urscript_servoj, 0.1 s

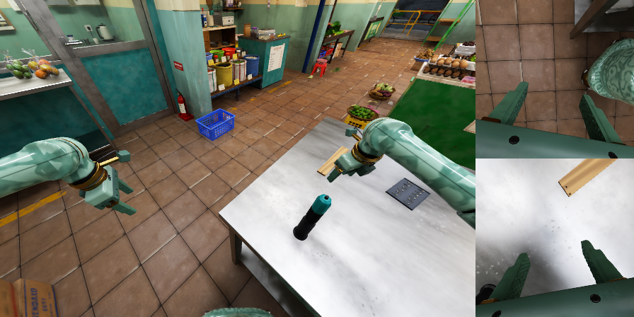R joints 52 56 -40 100 99 -114 51, 519 -371 125, 18 -1 -98, 28 -96 6, 72. L joints 67 76 -67 120 109 -89 8, 423 327 134, 10 -18 -98, -87 -50 0, 72. Torso joints 288. Base. Head -1 45. Camera 167 -1 566, 71 -1 -71, -1 -100 0
servoj([0.9115, 0.9819, -0.6987, 1.7512, 1.7223, -1.9811, 0.8837]) # right
rq_move(87) # right
servoj([1.1749, 1.3262, -1.1768, 2.0923, 1.9046, -1.5541, 0.1475]) # left
rq_move(87) # left
set_torso([0.288])
set_base([0.000, 0.000, 0.0000])
set_head([-0.0108, 0.7854])

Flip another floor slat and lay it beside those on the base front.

servoj([0.9735, 0.9033, -0.7314, 1.6160, 1.5962, -1.9773, 1.0970]) # right
servoj([1.1745, 1.3266, -1.1767, 2.0920, 1.9051, -1.5531, 0.1463]) # left
